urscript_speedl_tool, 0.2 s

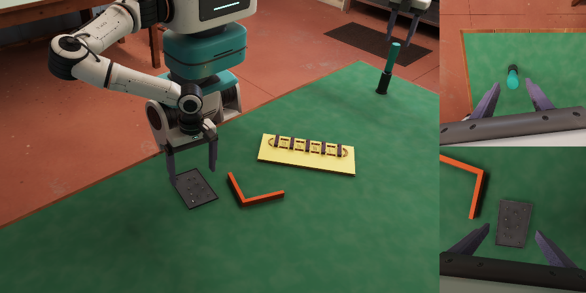R -67 790 844, 0 100 1, -88 0 -48, 116. L 689 627 1425, 0 100 0, 74 0 -68, 64. Base. Camera 854, 1 63 78, 100 -1 0

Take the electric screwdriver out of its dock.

speedl(in_tool([0.000, 0.000, 0.000, 0.00, 0.00, 0.00]), a=5) # right
rq_move(24) # right
speedl(in_tool([0.000, 0.001, 0.146, 0.00, 0.00, 0.00]), a=5) # left
rq_move(127) # left
set_base([0.000, 0.000, 0.00])
